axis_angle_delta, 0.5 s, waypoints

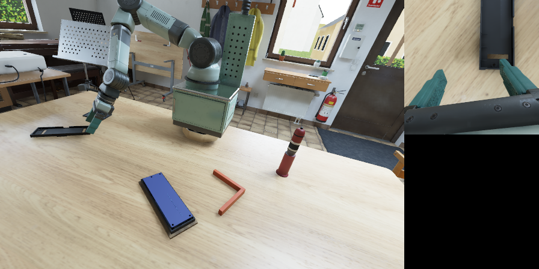R 302 -399 57, 41 -35 -84, -65 -76 0, 94. Camera 804 250 458, -84 -25 -49, -35 93 12

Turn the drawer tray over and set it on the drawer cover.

position: -2.0 -5.0 -1.4; rotation: -0.21 -0.22 -0.95 11.1
